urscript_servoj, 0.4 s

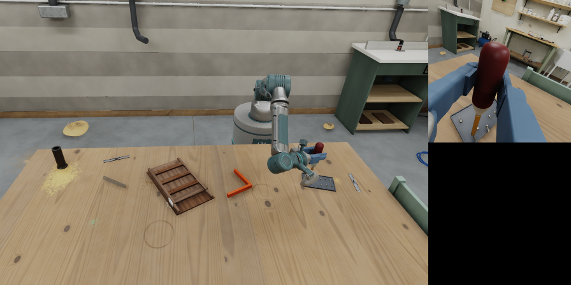R joints 10 58 65 61 110 48, 627 105 939, -39 91 -18, 92 39 0, 32. Torso joints 55. Base. Camera 1542 -480 1654, -82 10 -56, 10 99 3
servoj([0.1710, 1.0148, 1.1410, 1.0711, 1.9273, 0.8359])
rq_move(164)
set_torso([0.055])
set_base([0.000, 0.000, 0.0000])

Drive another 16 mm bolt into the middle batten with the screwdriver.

servoj([0.0665, 0.9281, 1.1367, 0.8443, 1.8831, 0.8203])
rq_move(191)
